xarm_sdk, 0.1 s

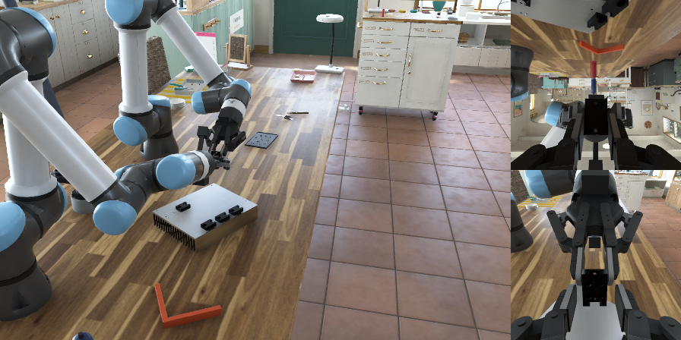R 432 -20 218, 1 94 -34, 100 -1 2, 40. L 430 29 228, 0 -94 -34, 100 0 1, 24. Camera 802 -1122 781, -20 87 -46, 97 22 0
right.set_servo_cartesian([431.5, -20.4, 217.8, 177.0, -70.1, 92.4])
right.set_gripper_position(397)
left.set_servo_cartesian([430.4, 28.7, 227.9, 179.1, 70.2, 89.1])
left.set_gripper_position(235)

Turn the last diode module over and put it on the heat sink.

right.set_gripper_position(139)
left.set_servo_cartesian([430.6, 28.6, 228.2, 179.0, 70.2, 89.1])
left.set_gripper_position(136)
